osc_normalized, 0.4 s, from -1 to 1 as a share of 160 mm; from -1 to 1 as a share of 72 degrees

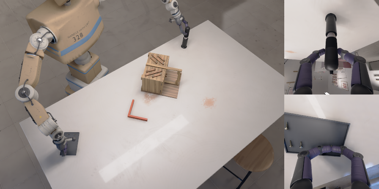R 352 -597 765, 4 -6 -100, 62 -78 7, 0, tips 0 -8 130, 0 6 130. L 573 565 916, 60 8 -80, -14 99 0, 28, tips 0 22 145, 0 -23 146. Base. Camera 996 -780 2135, -28 47 -84, 85 52 0

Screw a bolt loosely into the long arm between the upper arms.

[-0.007, 0.021, -0.046, 0.007, 0.004, 0.000, 1.00, 0.000, -0.006, 0.006, 0.000, 0.009, 0.009, -0.002, 0.004, -0.001, 0.000, 0.000, 0.000, 0.79, 0.000, 0.000, 0.000, 0.000, 0.000, 0.000, 0.000, 0.000, 0.000]
